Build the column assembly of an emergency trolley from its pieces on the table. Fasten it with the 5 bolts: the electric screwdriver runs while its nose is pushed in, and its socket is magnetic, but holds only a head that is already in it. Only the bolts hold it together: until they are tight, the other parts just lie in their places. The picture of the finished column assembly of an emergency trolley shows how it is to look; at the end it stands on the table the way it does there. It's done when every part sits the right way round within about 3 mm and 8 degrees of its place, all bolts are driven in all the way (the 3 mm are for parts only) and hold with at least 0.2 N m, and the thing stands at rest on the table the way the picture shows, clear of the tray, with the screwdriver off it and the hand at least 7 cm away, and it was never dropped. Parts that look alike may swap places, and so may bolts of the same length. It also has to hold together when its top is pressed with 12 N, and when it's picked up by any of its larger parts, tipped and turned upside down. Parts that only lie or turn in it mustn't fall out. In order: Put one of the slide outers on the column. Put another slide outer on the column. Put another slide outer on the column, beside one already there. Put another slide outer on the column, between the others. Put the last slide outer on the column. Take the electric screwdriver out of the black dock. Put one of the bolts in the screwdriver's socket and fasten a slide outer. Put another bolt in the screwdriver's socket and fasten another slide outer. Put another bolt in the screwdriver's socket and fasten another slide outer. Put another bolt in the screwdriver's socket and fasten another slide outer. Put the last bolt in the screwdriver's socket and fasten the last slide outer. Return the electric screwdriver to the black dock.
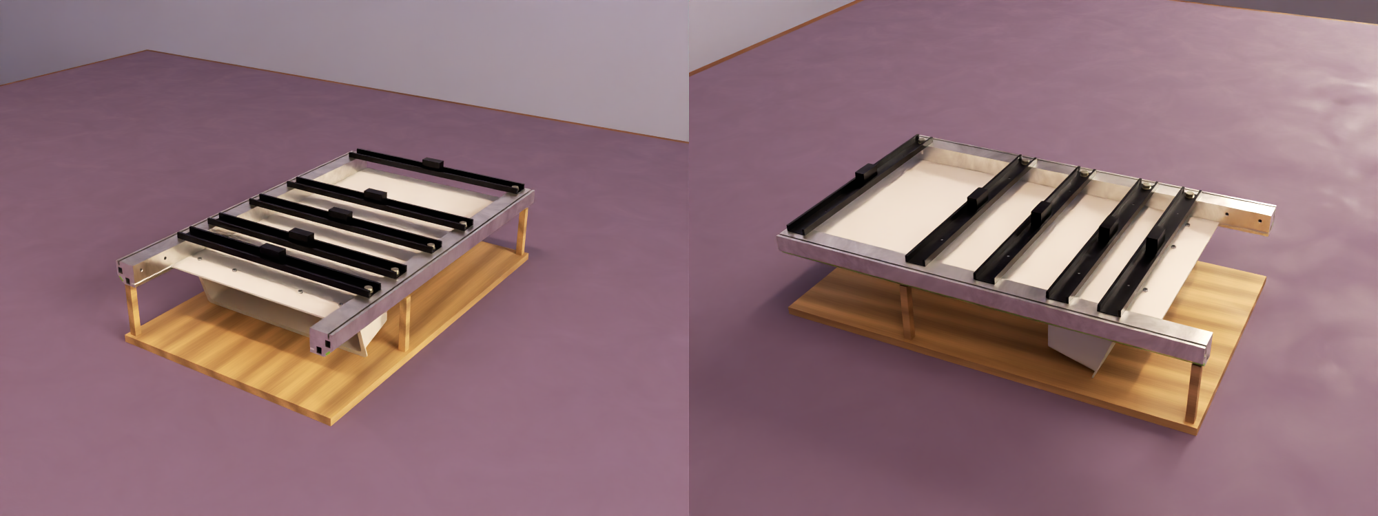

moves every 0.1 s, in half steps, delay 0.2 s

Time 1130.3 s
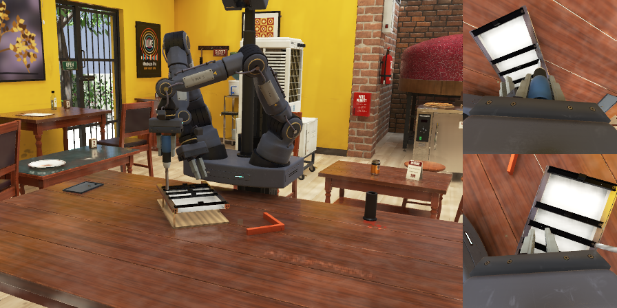C512 R471611649535588469424507436019e446489702 L444585633500600501400500510034e518504646

R425508537516532497500 L502484499
R427508538516530497500
R430510539517530499500
R426510541517532499500
R426510539517532499500
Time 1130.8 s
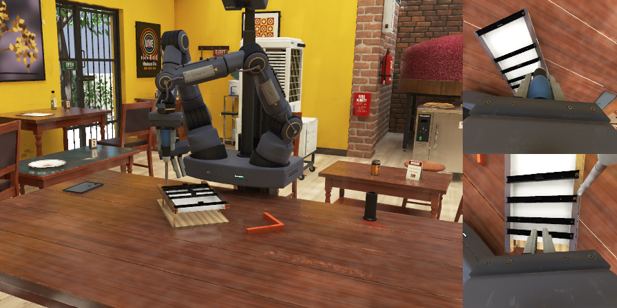C512 R452613658530591473410518460010e444488706 L444582633500600501400500510034e518503646

R427510538515532500500
R431510541515534500500
R430508544513534500500
R428508545513532500500
R427510543513532500500
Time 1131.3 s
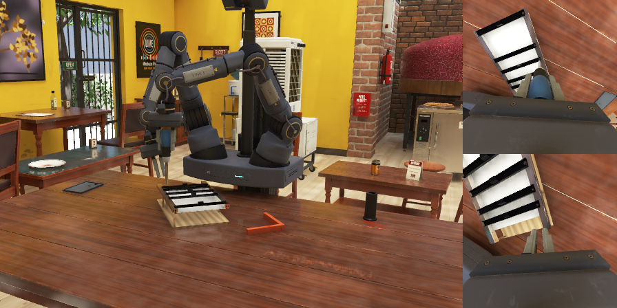C512 R432616669524595478403523493010e442489705 L444582633500600501400500510034e518503646

R428510540513534500500
R428510540513534500500
R427510538512534503500
R427510538512534503500
R427508538512534501500
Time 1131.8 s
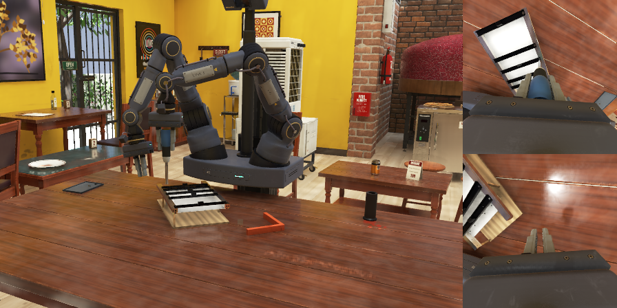C512 R411619680518597483406522527010e437492701 L444582633500600501400500510034e518503646

R425508542510534502500 L503496501
R425508544511534504500
R429506542511534504500
R427504543511534504500
R427504538509534505500
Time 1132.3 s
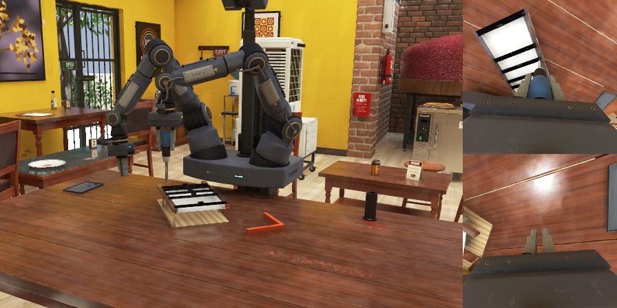C512 R390621691512599489420516558010e430498695 L444582633500600501400500510034e518503646

R425504537509536505500
R428504536509534505500
R429504537507534506500
R429506542507534506500
R434508542507534506500
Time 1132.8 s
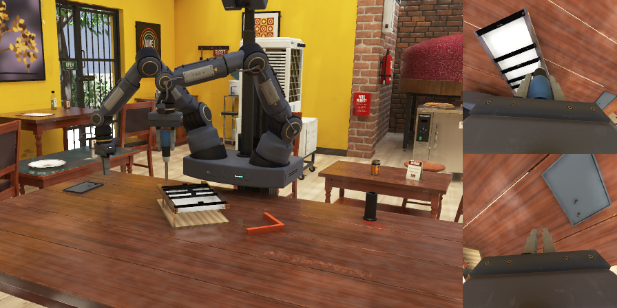C512 R370623701505600495443508582010e420507690 L444582633500600501400500510034e518503646

R445514534505528506500
R456520529504522505500
R471526518504514503500
R484530508501508502500
R496530502501504502500
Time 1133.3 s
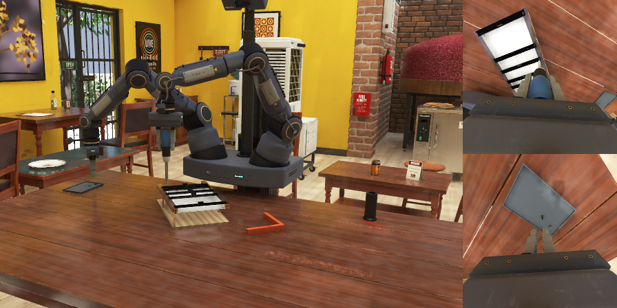C512 R353628711501600499467501594010e409520688 L444582633500600501400500510034e518503646

R503524501
R504518500
R501510502
R501504502
hold
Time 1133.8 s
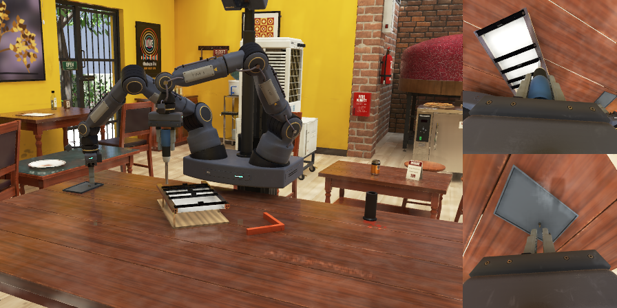C512 R353635711500600500469500595010e406524687 L444582633500600501400500510034e518503646

hold
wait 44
R502500499
R502504499500502500500
R503508501500504500500
R503510501501506502500
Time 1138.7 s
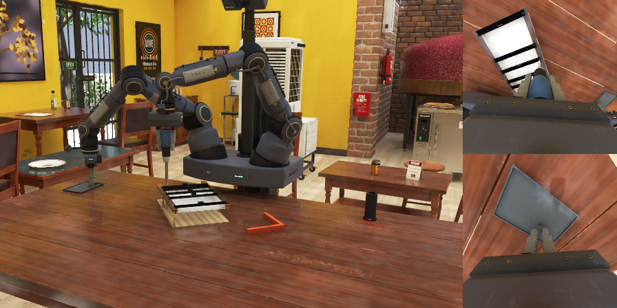C512 R352636711500600500469500595010e406524687 L444582633500600501400500510034e518503646

R503508501
R503508501e498512492
R503506501
hold
R503500501
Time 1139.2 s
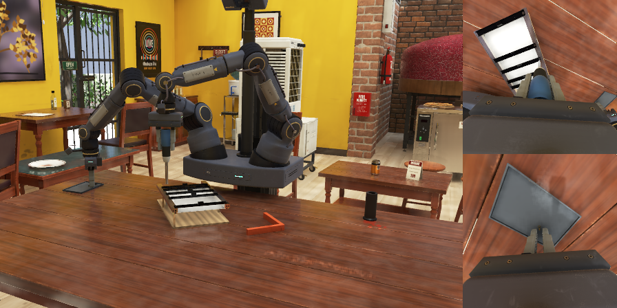C512 R352639711500600500472500596010e405527686 L444582633500600501400500510034e518503646

R503500501500500500497
hold
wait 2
R502500504500500500497
hold
hold
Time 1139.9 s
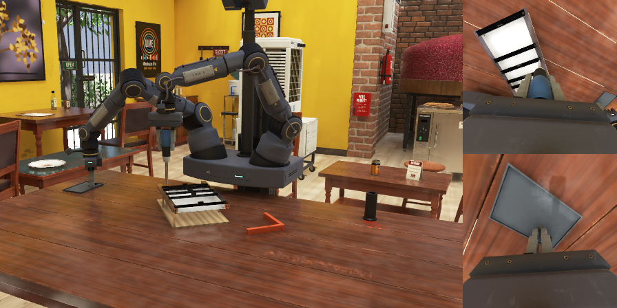C512 R353639711500600500472500596002e405527686 L444582633500600501400500510034e518503646

hold
hold
R503500501500500500504
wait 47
R503498501500500500490
R503492501 L502496504502496499500
R503482501 L502496504504492500500
R503468501 L501496506506488499500
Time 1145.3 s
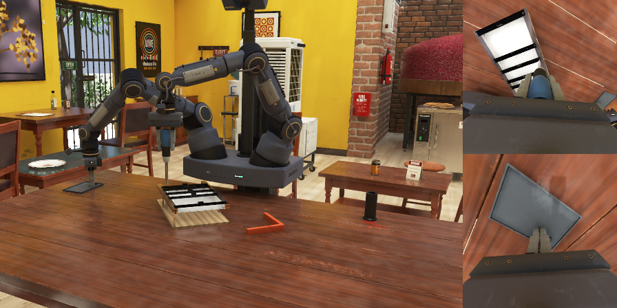C512 R352639711500600500472500596002e405527686 L444582633500600501400500509034e518503646

R504458500498498501500 L500496509511482499500
R511452495496494502500 L496498511513476499500
R517454490496490502500 L494498511515470500500
R526466484493484503500 L497498512517470499500
R533476480491476504500 L497498512517468499500
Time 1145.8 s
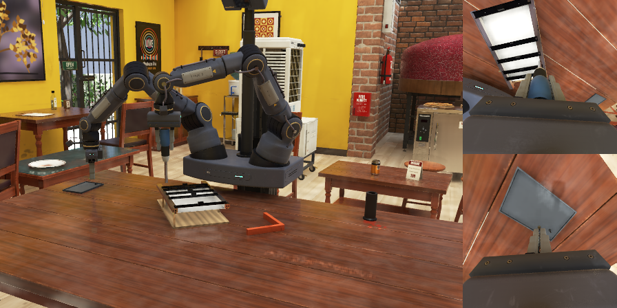C512 R354629710499600498469501595001e409521687 L442582635501599510400501493034e517504645

R540484477489470505500 L495498513517468499500
R545490474487468506500 L494496511517470499500
R549494473485468505500 L495496513517470499500
R550494470485468505500 L495496513517468499500
R547494469485468507500 L495496513517468499500
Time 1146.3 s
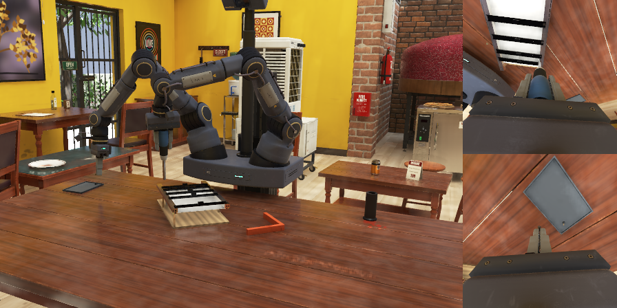C512 R364624704496599488446508584001e415509694 L440582638497597526407506464034e516507643

R546494470487468506500 L494496511517470499500
R547492469485466505500 L494494511518468500500
R547492469485466505500 L494494511517468499500
R549492473485466507500 L494494511517468499500
R549494473485468507500 L492496511517468499500
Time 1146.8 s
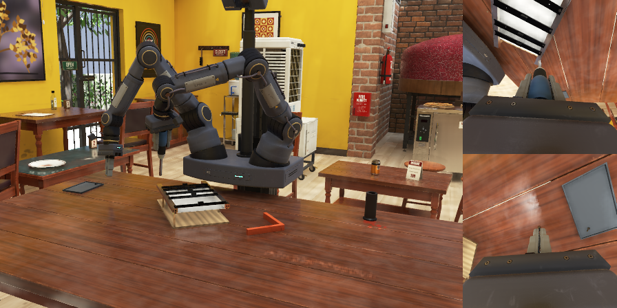C512 R376623695497596473422515561001e418500705 L438581641488591539422515440034e518508641

R549494473486468504500 L492496511515470500500
R552492474486466504500 L493496510515470500500
R552492474485466507500 L493498510515472500500
R549492473485468507500 L494502511513478500500
R547494469485468505500e499500507 L494504511509484500500
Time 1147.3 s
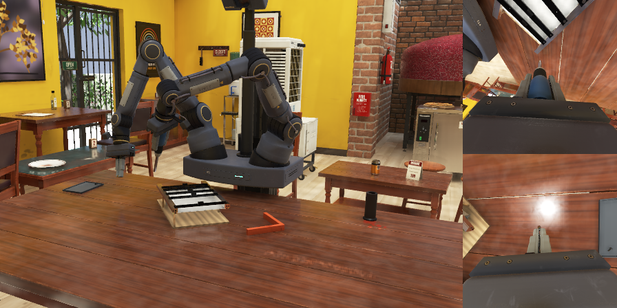C512 R391622687503591459405516528001e419495716 L435581644475584548445528422034e521507639

R549494468485466505500 L498506510506490499500
R552494469487466506500 L501506506
R554494473487468506500 L502504504
R551492472485468505500
R549490473485468505500
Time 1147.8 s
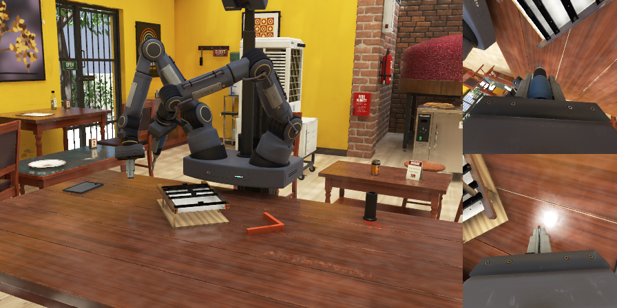C512 R403620679512586451401513499001e419495718 L434583646471582550452533419034e521508638

R548490471485466507500 L503496501
R548492471487468506500
R549492473487468506500
R545490474486470504500
R537486476490478502500
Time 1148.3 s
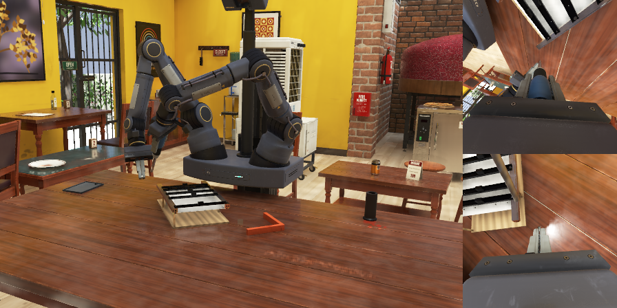C512 R416619671523581445406505467001e418496718 L434583646471582550451533419034e521508638

R530484479493484503500
R522482485496490502500
R515482491498496501500
R508484494498498501500
R505488496
